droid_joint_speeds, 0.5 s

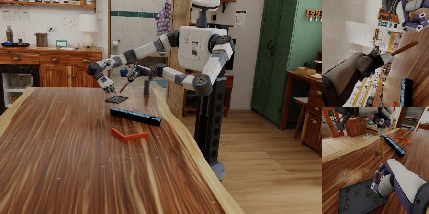R joints 56 36 -56 51 111 -94 -61, 539 -243 53, -50 17 -85, 20 98 8, 0, tips 18 41 106, 19 53 107, 7 45 63, -10 43 56, -22 42 51. L joints 51 16 -81 109 -29 -77 40, 576 -44 181, 82 24 -52, -54 63 -56, 0, tips 64 -96 78, 21 -41 88, 6 -35 80, -11 -32 71, -27 -33 67. Torso joints 663. Base. Camera 1687 1488 574, -64 -72 -28, -76 65 5

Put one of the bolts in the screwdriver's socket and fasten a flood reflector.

[-0.43, 0.19, 0.31, 0.34, 0.28, 0.72, 0.90, 1.00, 0.000, 0.000, 0.000, 0.000, 0.000, 0.000, 0.000, 0.000, 0.000, 0.000, 0.000, 0.000, 0.000, 0.000, 0.000, -0.04, -0.08, -0.02, -0.12, -0.08, 0.02, 0.06, 1.00, 0.000, 0.000, 0.000, 0.000, 0.000, 0.000, 0.000, 0.000, 0.000, 0.000, 0.000, 0.000, 0.000, 0.000, 0.000, 0.000, 0.000, 0.000, 0.000]
